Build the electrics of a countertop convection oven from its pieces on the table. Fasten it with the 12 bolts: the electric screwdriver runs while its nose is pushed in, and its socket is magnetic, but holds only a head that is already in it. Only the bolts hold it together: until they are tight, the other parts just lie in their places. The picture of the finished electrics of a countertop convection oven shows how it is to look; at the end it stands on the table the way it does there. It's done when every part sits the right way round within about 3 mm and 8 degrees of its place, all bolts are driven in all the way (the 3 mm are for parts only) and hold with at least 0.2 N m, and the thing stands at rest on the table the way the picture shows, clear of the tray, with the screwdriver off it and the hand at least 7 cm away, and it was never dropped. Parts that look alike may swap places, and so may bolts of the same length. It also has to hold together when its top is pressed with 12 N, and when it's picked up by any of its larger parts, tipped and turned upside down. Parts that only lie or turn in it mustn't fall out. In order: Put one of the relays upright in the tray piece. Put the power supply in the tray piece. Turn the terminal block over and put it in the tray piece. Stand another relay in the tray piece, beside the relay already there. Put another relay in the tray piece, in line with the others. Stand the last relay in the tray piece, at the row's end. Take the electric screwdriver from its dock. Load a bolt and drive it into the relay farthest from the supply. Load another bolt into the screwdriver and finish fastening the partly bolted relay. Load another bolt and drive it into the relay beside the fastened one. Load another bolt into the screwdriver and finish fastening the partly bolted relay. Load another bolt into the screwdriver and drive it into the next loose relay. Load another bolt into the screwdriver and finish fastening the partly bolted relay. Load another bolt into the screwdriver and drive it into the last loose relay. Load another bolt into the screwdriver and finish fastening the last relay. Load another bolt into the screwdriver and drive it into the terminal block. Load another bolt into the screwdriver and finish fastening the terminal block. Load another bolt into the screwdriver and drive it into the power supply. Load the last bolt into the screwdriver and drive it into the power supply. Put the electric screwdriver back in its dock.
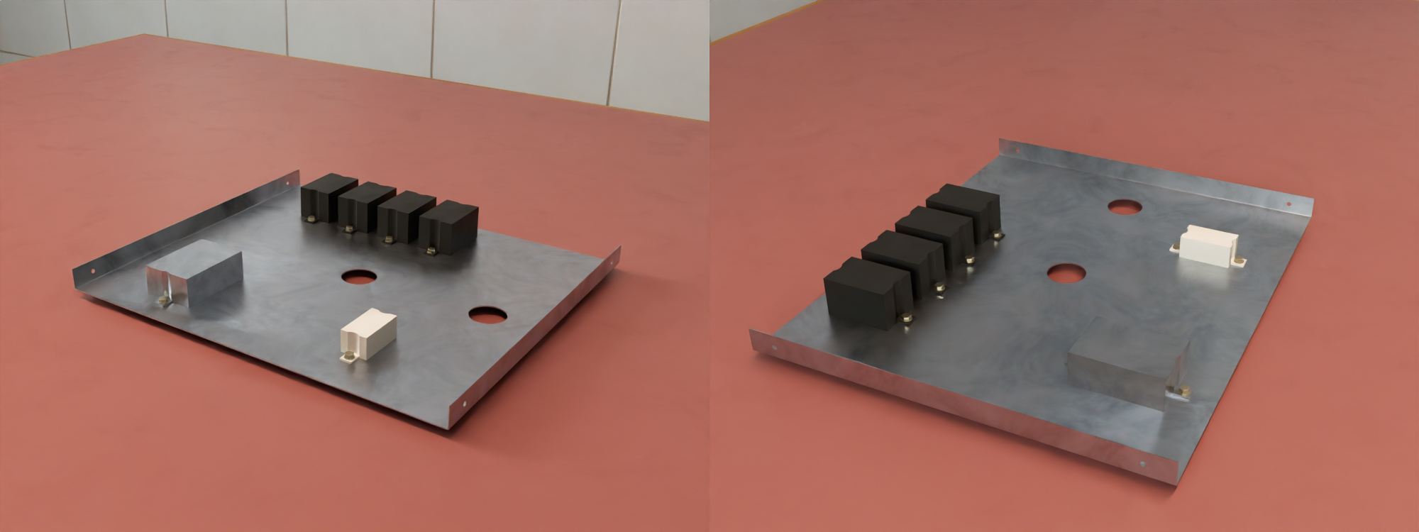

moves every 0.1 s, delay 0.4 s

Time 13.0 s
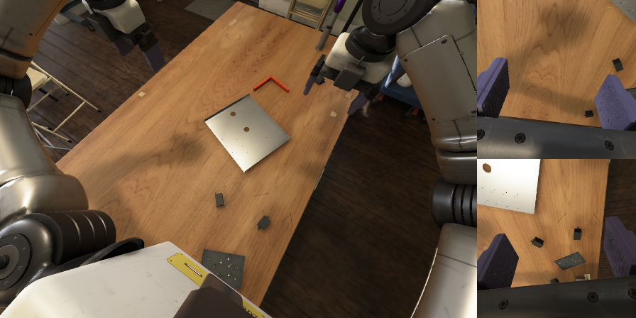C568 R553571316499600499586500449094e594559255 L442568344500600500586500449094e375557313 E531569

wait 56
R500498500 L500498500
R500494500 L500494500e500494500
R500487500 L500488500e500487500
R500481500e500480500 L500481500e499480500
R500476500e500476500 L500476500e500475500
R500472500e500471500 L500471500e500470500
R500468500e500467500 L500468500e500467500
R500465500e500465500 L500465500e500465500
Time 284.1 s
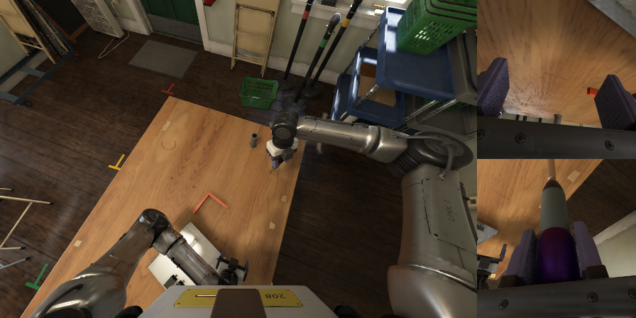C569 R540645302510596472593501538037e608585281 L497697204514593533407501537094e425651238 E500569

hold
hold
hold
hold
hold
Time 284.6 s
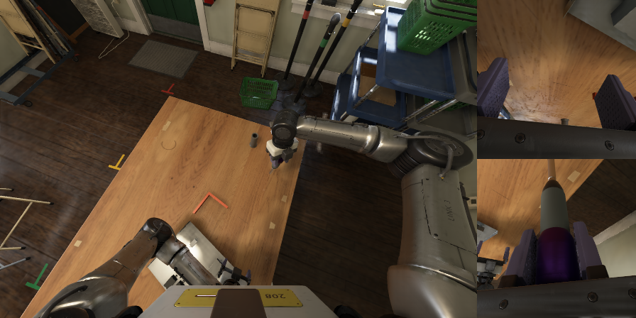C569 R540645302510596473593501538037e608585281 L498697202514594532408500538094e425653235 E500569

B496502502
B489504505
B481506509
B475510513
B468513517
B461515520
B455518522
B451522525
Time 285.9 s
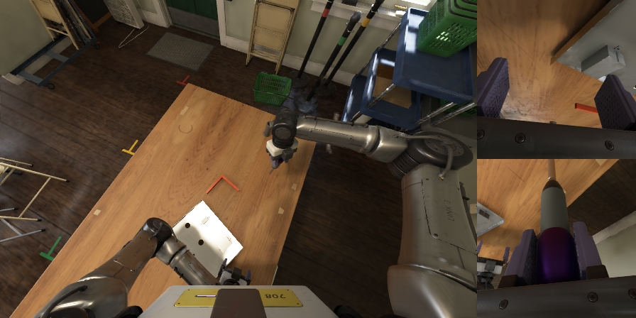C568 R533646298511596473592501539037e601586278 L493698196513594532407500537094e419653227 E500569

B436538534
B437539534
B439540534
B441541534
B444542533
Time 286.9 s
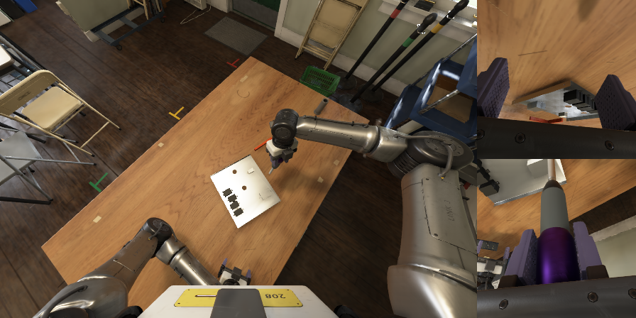C568 R534645301511596473592501539037e600585280 L494696199513594532407500537094e418652228 E500569

B472527518
B477522515
B483517512
B489512508
B494506504
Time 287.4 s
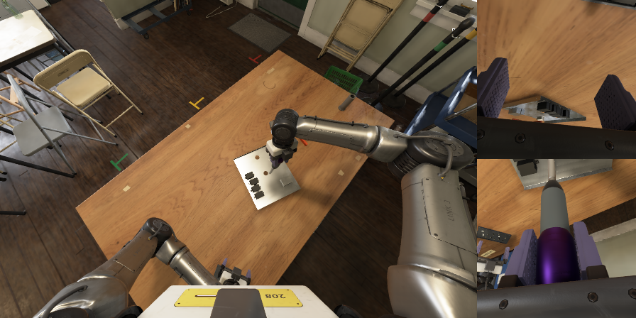C569 R536647300510596473592501539037e603587279 L496698199513594532407500537094e421654229 E500569

hold
hold
hold
hold
hold
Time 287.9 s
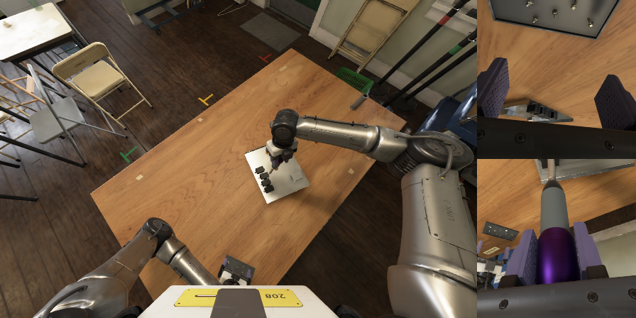C569 R540647303510596473593501538037e609587282 L498698202514594532408500539094e426654235 E500569

hold
hold
hold
hold
hold
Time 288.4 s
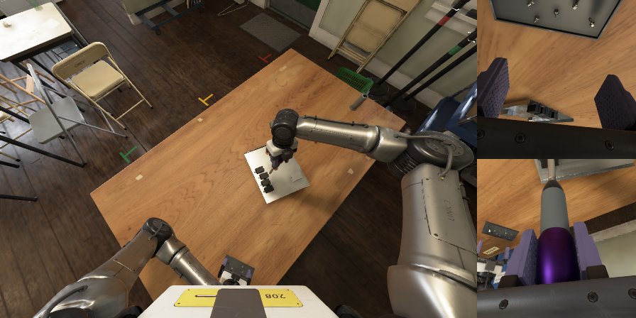C569 R540647303510596473593501537037e609587282 L499698202514594532408500539094e426654236 E500569

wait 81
L500500500500498500460
L500500500499494498460
L500501500497487496460
L500503500494476493460
L500504500493467491460
L500504500492460490460
L501504500491455489460
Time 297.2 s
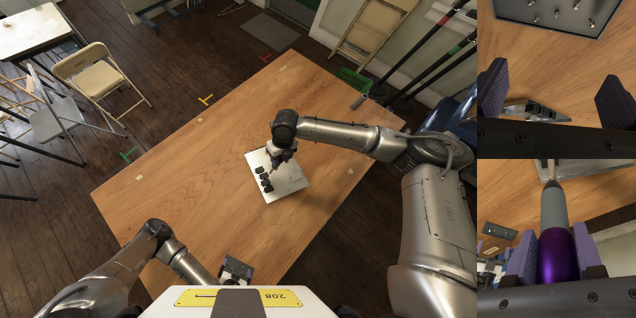C569 R541647303510596473593501537037e609587282 L499698202514594532406502533087e424654233 E500569

L501504500491454489460
L501504500492454489462e490501464
L501504499492453490500
L501504499492453491500
L501505500492453492500
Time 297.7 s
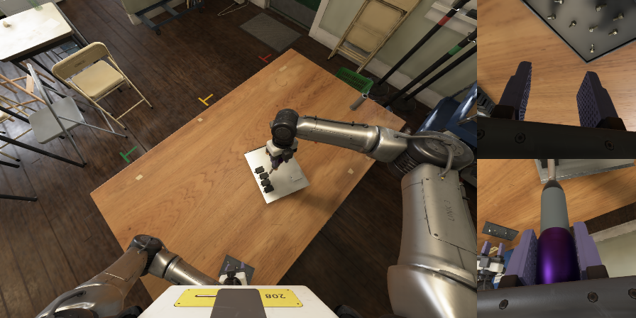C569 R540646303510596473593501537037e609587282 L499701202510596526408519466042e416656216 E500569

L501505500493453492500e500499466
L501505500493453493500
L501504500493453494500
L501504500494453495500
L501504500494453495500
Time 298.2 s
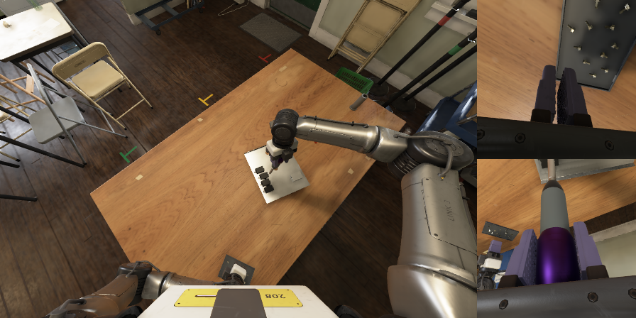C569 R540647303510596473593501537037e609587282 L499703202507598519469520407007e414656197 E500569

L501505499494452496500
L501505499495453497500e514493467
L501506499495455498500
L501507501496459498500
L500510500497467499500
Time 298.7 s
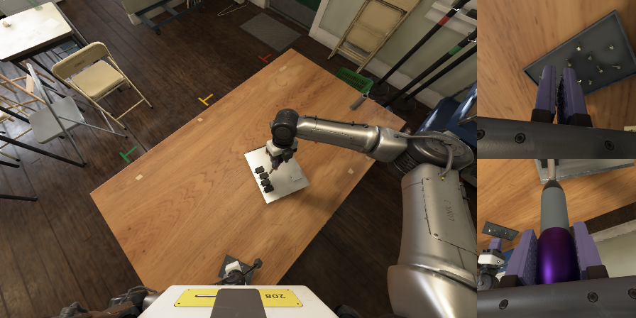C569 R540646303510596473593501537037e609587282 L499705202504599512552508415007e419653178 E500569

L501511500498477499500
L501510500499488500500
L500508501
hold
L500501500
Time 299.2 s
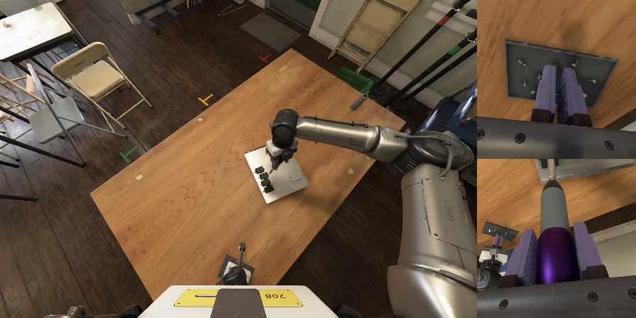C569 R540647303510596473593501537037e609587282 L500710202501600506595500470007e426650165 E500569

hold
hold
hold
hold
hold
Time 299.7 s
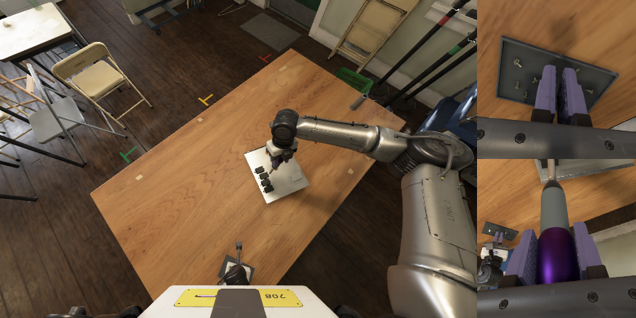C569 R540646303510596473593501537037e609587282 L500712202501600505597500476007e427650165 E500569

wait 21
L500502501503500499500
L500504502507500498500
L500506502512500497500
L500507502515500496500
L501507501514500496500e491497499
L501505501511500497500
L501503502
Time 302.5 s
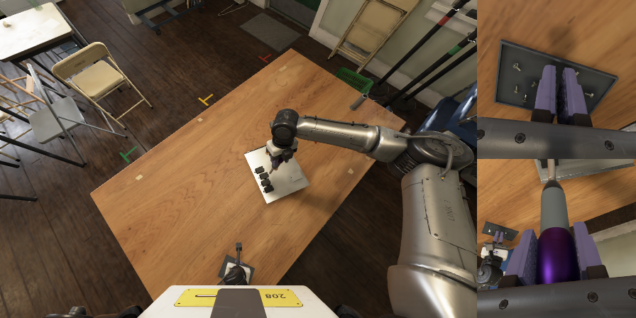C569 R540646303510596473593501537037e609587282 L500714202503599514597500476007e425650164 E500569

L501501501502500499500
hold
L500501500
L500502500
L500503500
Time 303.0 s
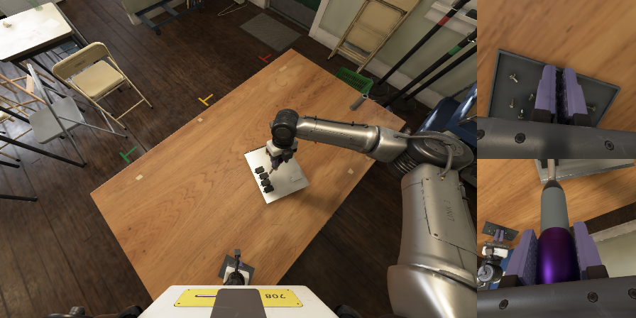C569 R540647303510596473593501537037e609587282 L500716203507595530597500476007e423649163 E500569

L500504501
L500505501
L500505501
L500504500
L499503500
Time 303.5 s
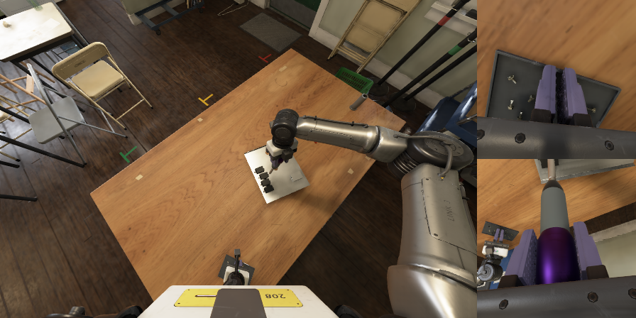C569 R540647303510596473593501538037e609587282 L500717203508595530597500476007e423649164 E500569

L499503500
L500502500
hold
L500501500500500500493
hold
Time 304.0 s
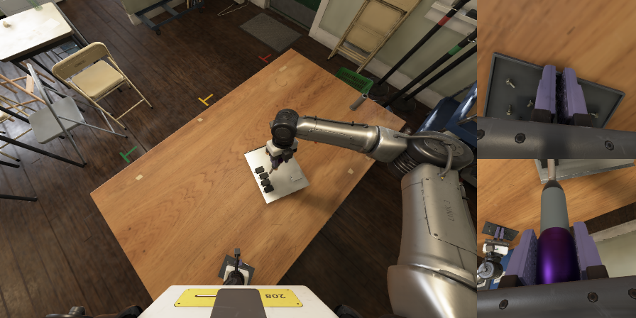C569 R540647303510596473593501538037e609587282 L500719203508595530597500476007e423649164 E500569

hold
hold
L501501500
hold
hold
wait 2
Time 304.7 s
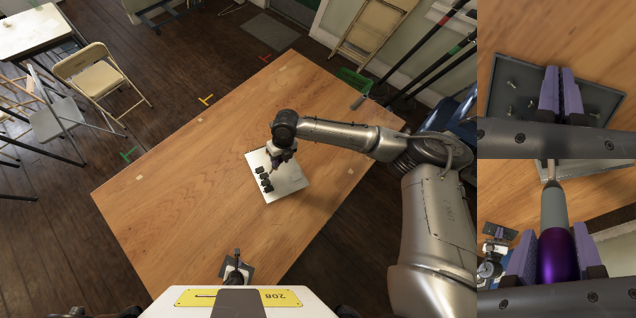C569 R540647303510596473593501537037e609587282 L500719203507595530597500476002e423649164 E500569

hold
hold
hold
hold
hold
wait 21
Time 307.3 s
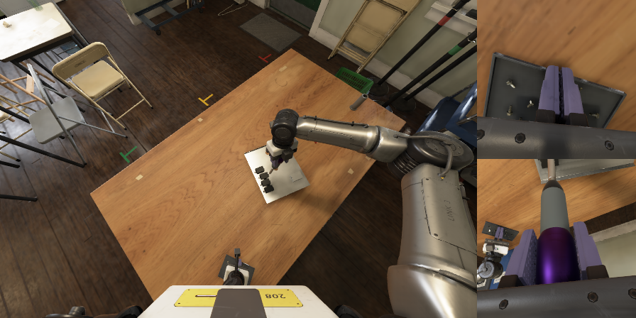C569 R540647303510596473593501537037e609587282 L500719203507595530597500476002e423649164 E500569

hold
R500499499 L500500500
R499499497 L500496500
R498499494 L500491501
R497499490 L501485505498500499500
R496500486 L502483513496498497500
R496500482 L503485525492496494500
R495501478 L503490536488495492500e499511524
R493502474 L505494545484494490500
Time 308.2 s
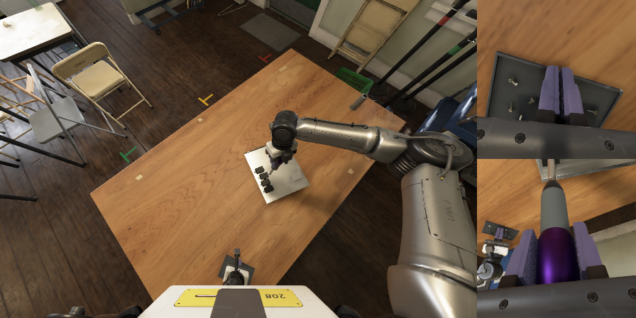C569 R540647300510596473593501538037e609587282 L500716204508595529597499476002e423649163 E500569

R492502471 L506496550482492490500
R492503470 L506496551481491491500
R492503471 L505496549480490492500
R492502476 L504497548479489493500
R492501482 L503498548478488494500e521510543
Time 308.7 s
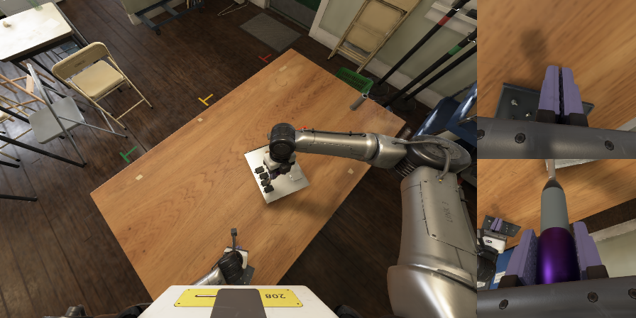C569 R537648288510596473593501538037e610590281 L502711222520598508597481489002e424654176 E500569

R491501488500501500500 L505498550477486494500
R488501494 L507497552476484495500
R487502502 L506496551475482495500
R488502508 L505495551475480496500
R488502511 L506494552475478496500
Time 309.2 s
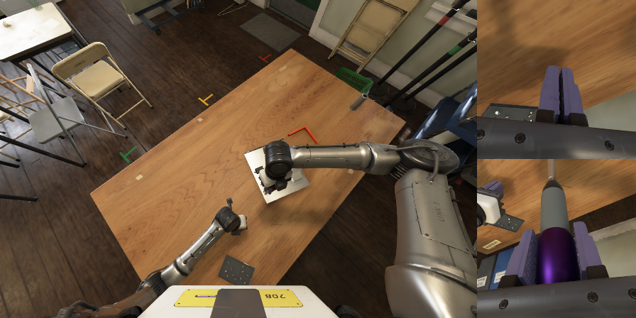C569 R532649277511596473593500537037e608593281 L504709248534591477594470519002e435660197 E500569

R489502510 L509494552475476496500
R491501509 L510494549476474495500
R494500506e493497505 L510495542478475496500
R496500504 L513496530482480497500
R497500502 L516498517488486498500
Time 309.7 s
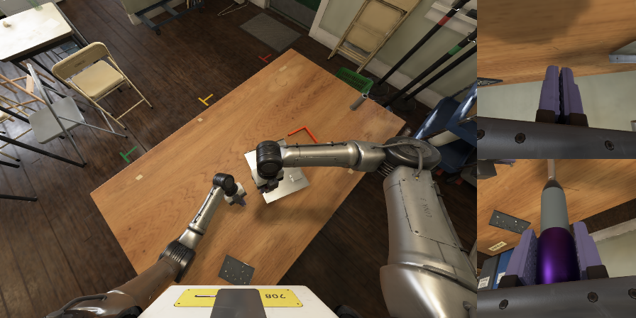C569 R526651280510596473593500537037e601595284 L508707275554571455576482563002e451659222 E500569

L519500503494492499500
L517502494e504499498
L513502492
R500499501 L507501495e496500499
hold
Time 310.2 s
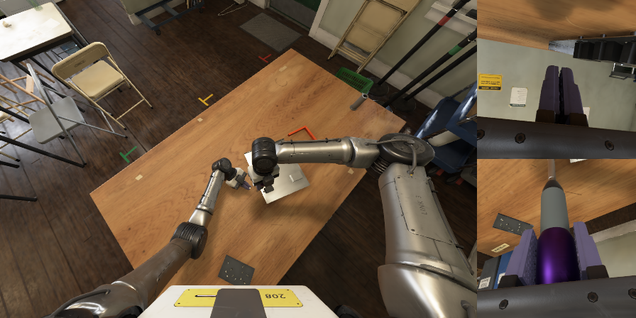C569 R524651282510596473593500537037e599594285 L515705288572555457551500586002e460654233 E500569

hold
hold
hold
hold
hold
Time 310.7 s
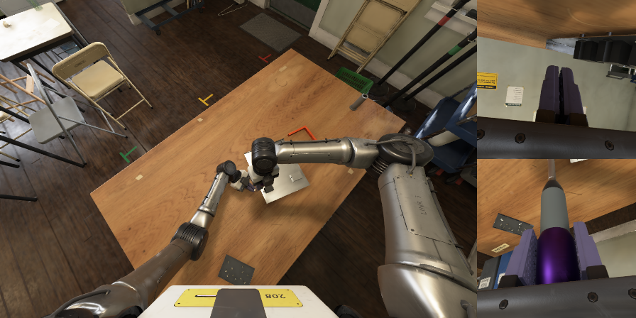C569 R524651282510596473593500537037e599594285 L519706286572555458551500586002e459655233 E500569

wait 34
R499499499501504500500
R499500498502509500500
R498500496503516499500
R497500495504523499500
R495499494504529500500
R495500494504532501500
R495500496504534501500 L501500500
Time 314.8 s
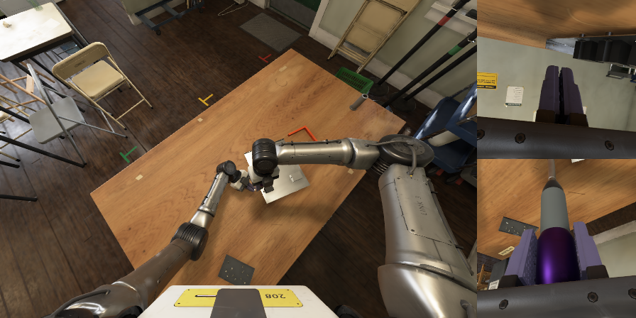C569 R524652281508596474597499525037e600595284 L519706286572555458551500586002e459655233 E500569

R495500498503534501500
R496499501502534501500
R497499503501534502500e508506492
R498500504500534502500
R499500504499534503500
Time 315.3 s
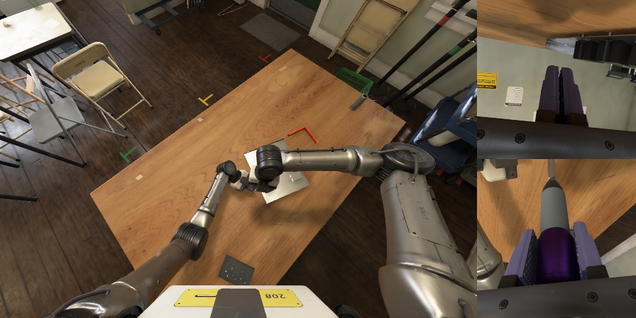C569 R521652278495598481595499468037e604600280 L519706286572555458551500586002e459655233 E500569

R500499505498534503500
R500499507497533503500
R501500508497530503500
R502500508498526503500e509503491
R503499505498519503500
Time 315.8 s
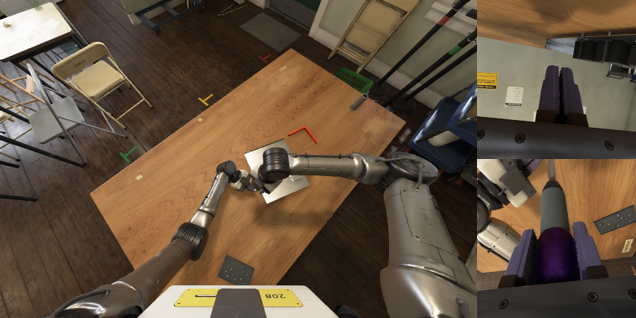C569 R520652280481597487559501419037e609604275 L519705286572555458551500586002e459655233 E500569

R503499504499511502500
R501499502499505501500
R500499501500502500500
hold
R500499500
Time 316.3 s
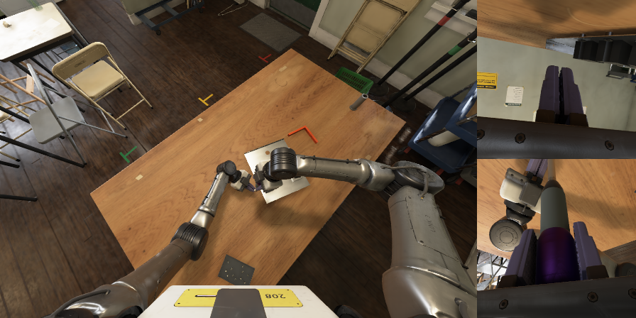C569 R521653283473596493522499403037e613607270 L519706286572555458551500586002e459655233 E500569

hold
hold
hold
hold
hold
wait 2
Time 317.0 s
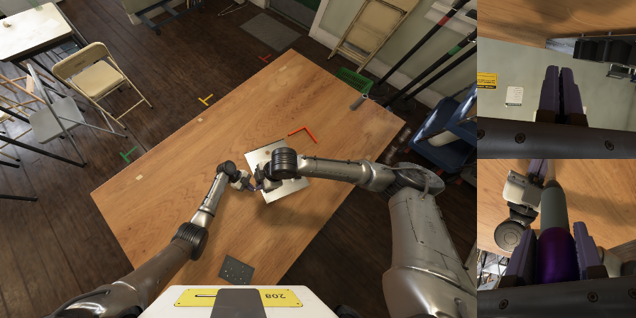C569 R521652284473596493521499402037e613607270 L519706286572555458551500586002e459655233 E500569

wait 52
R500500500
R499503502
R498506503
R498506503
R498505502
R499503501 L500499500
R500502501
R500502501
R500503500
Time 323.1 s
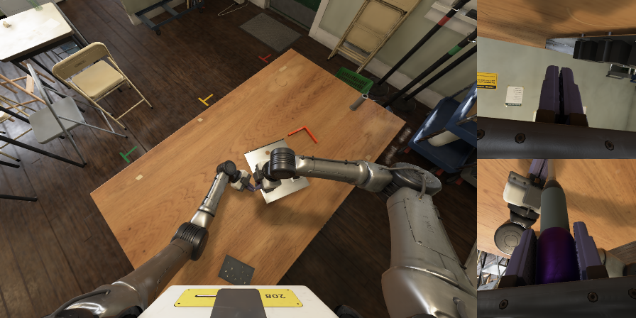C569 R520655284473596493521499402037e612608270 L519706286572555458551500586002e459655233 E500569

hold
R500502500
hold
hold
hold
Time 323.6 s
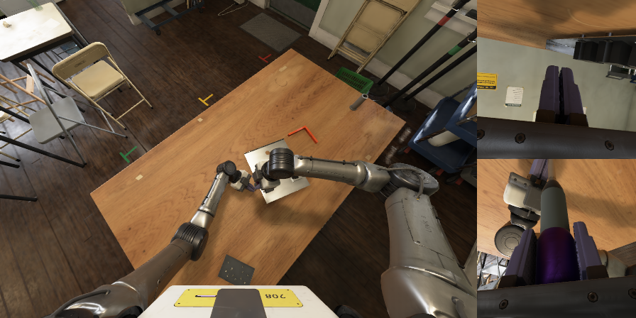C569 R520656285473596493521499402037e612609270 L519706286572555458551500586002e459655232 E500569

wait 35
R500501500
R500500500
hold
R499500500
R499499500
hold
R499500501
hold
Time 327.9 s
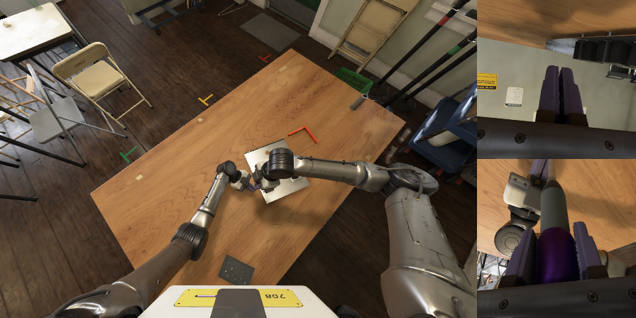C569 R520656285473596493521499402037e612609270 L519706286572555458551500586002e459655232 E500569

hold
hold
hold
hold
hold
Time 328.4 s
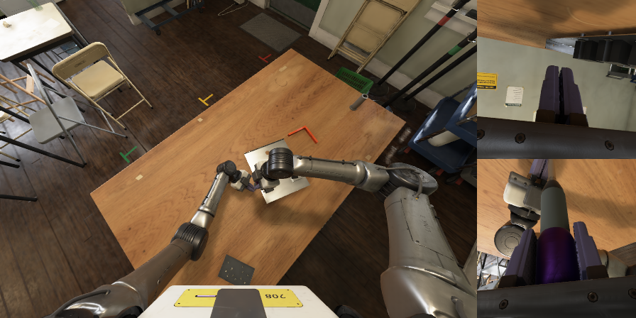C569 R519656285473596493521499402037e611609271 L519706286572555458551500586002e459655233 E500569

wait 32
R500499500
R501499500
R501499500500496500500
R501500500500492500500
R500500500500484500500
R500500499500476500500
R501500498500468500500e493490511
R502499498500464500500
R502499499500463500500
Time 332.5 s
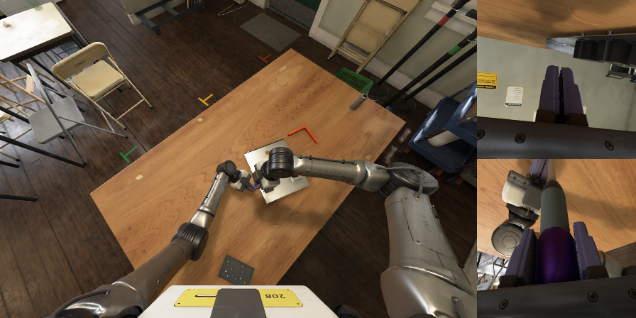C569 R520656285473596491528499404037e611608271 L519706286572555458551500586002e459655233 E500569

R502499499500463500500
R501500499500462499500
R501499499500462499500
R502499500500462500500e486490513
R502499500500462500500
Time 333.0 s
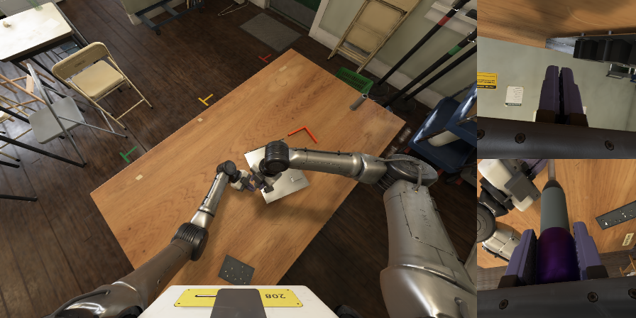C569 R520656284482596477577499437037e607604277 L519705286572555458551500586002e459655232 E500569

R502499500500463500500
R501499501500466500500
R501500501500473500500
R501500501500480500500
R500500500500489500500
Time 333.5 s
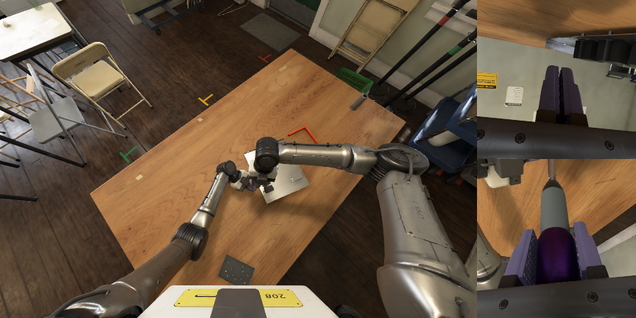C569 R521656284501596471600499500037e599599283 L519705286572555458551500586001e459655232 E500569

R500500500500495500500
hold
hold
hold
hold
